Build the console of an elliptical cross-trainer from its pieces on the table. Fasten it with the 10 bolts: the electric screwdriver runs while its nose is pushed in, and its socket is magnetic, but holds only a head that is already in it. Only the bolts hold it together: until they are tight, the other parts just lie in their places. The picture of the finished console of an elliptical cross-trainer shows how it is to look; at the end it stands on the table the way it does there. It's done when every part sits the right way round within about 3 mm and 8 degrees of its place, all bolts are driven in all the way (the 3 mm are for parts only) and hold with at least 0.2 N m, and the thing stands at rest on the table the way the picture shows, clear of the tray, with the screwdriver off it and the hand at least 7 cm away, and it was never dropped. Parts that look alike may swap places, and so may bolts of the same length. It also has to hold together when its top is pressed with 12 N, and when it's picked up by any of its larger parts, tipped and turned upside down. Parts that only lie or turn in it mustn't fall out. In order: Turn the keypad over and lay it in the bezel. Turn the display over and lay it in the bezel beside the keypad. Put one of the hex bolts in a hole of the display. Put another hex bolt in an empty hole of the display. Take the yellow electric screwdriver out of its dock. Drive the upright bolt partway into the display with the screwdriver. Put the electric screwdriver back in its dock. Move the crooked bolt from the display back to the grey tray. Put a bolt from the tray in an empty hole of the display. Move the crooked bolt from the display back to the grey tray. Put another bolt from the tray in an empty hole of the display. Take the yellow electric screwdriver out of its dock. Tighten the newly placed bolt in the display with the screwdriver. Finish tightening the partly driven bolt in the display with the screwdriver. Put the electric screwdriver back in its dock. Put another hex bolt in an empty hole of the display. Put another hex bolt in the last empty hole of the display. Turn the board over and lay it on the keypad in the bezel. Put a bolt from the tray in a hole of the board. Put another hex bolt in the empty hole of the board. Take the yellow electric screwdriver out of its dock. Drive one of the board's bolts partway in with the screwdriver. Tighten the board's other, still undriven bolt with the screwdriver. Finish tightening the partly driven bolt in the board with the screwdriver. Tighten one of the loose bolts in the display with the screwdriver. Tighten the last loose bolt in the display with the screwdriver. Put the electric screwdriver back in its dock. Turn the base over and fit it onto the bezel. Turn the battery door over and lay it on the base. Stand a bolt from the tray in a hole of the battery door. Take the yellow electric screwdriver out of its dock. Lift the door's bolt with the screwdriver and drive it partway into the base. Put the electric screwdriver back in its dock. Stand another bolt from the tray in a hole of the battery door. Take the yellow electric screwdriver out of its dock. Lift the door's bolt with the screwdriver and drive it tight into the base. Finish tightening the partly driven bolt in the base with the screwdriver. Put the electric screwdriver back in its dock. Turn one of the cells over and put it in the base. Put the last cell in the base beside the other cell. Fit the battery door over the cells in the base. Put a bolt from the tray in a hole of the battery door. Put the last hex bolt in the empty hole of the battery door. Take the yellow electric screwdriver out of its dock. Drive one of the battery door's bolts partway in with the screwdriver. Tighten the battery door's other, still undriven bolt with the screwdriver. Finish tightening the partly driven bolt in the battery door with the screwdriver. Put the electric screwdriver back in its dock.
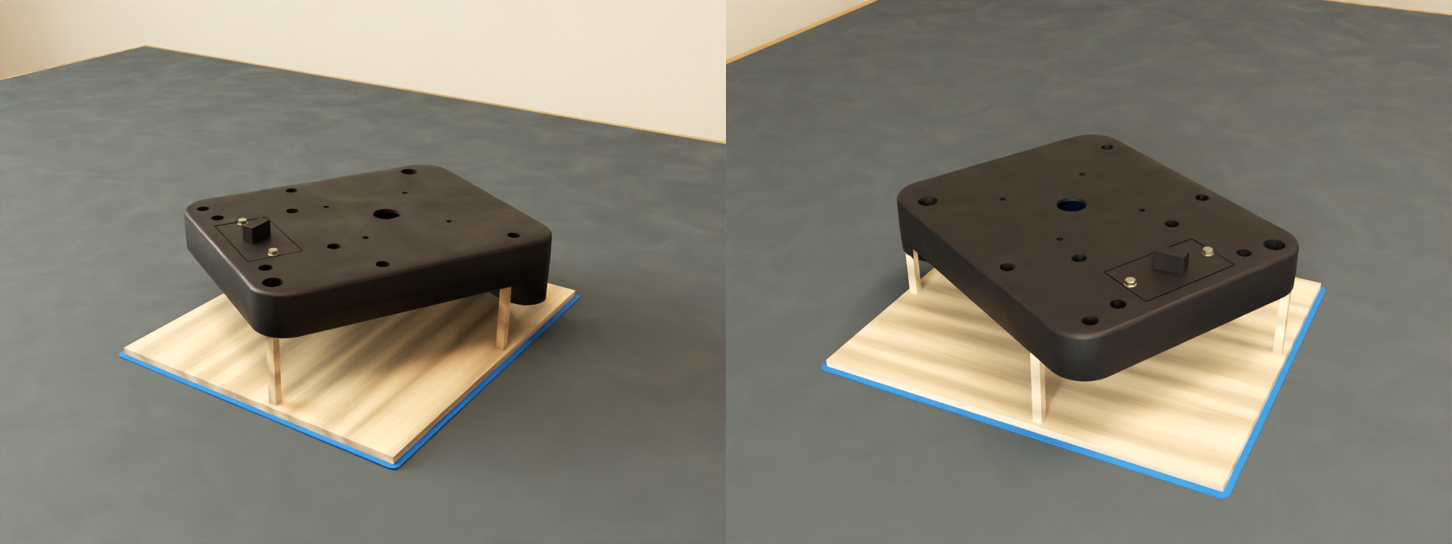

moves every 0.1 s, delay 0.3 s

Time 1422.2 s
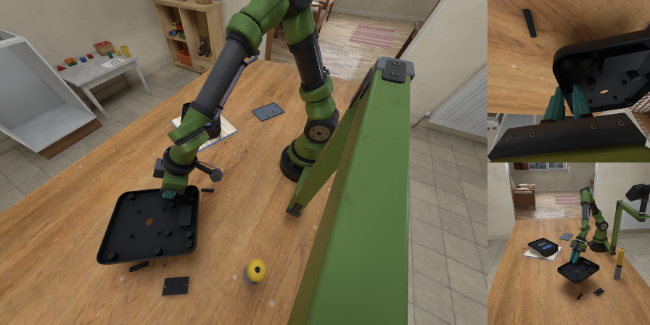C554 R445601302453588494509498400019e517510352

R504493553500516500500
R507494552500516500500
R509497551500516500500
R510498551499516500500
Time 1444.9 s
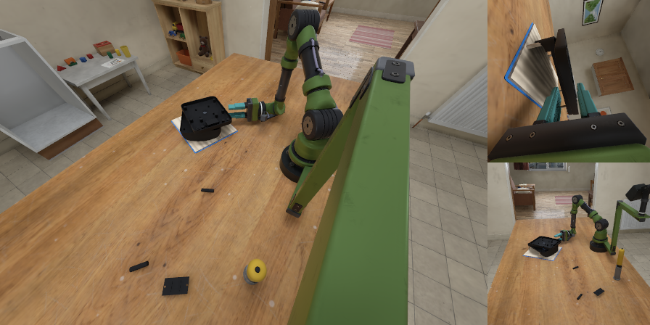C554 R479613404401498485502400502033e542537407

R493500499
R495500500
R497500500
hold
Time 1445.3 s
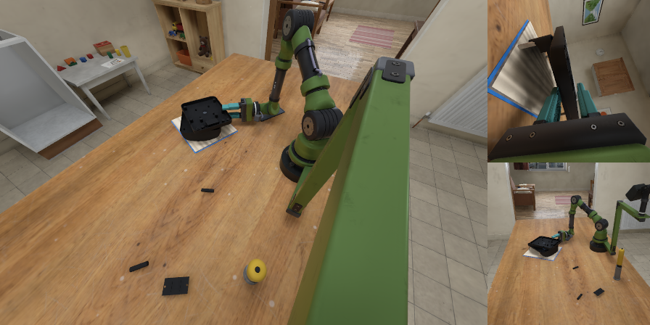C554 R473613403401498485502400502033e538537406

hold
R500500500500500500467
hold
hold
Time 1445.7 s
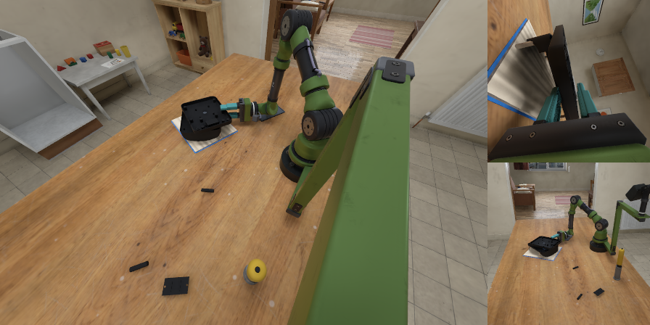C554 R472613403401498485502400502033e537537406

hold
hold
hold
hold
hold
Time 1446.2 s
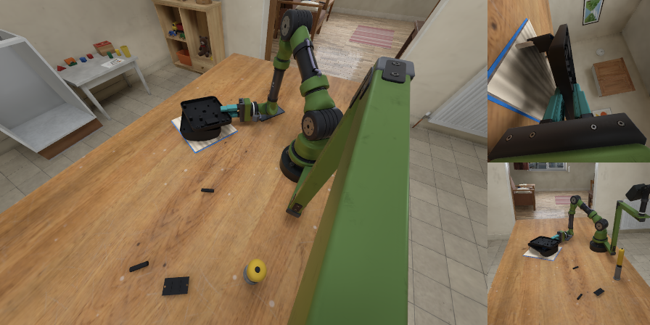C554 R472613403401498485502400502019e537537406

hold
R500500500499500501500
hold
hold
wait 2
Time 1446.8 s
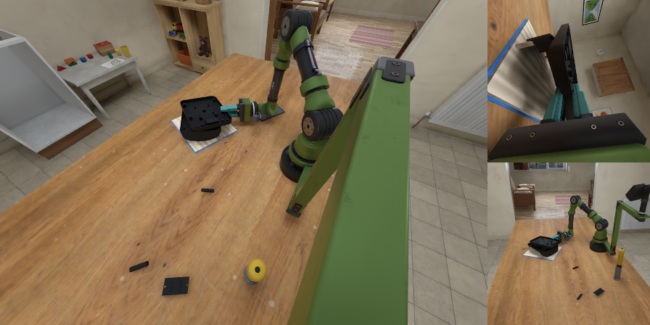C554 R472613403401497485502400503019e537537406

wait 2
R501495499499500500500
R501486498498500500500
R500480499494500499500
R500478499488500499500
R500479499484499498500
R499480500483499498500
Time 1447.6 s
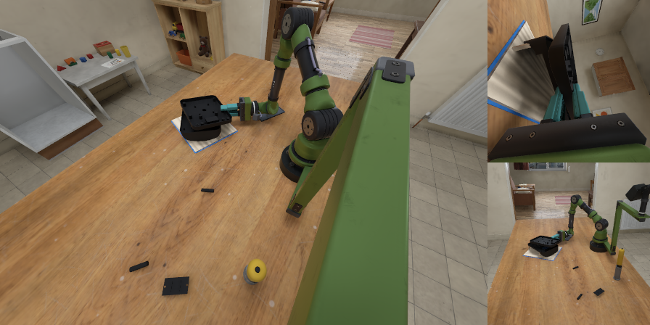C554 R472609402401498485502400505019e537532402

R498482500482500498500
R498483501482500498500
R499483502482500498500
R500484501482500498500
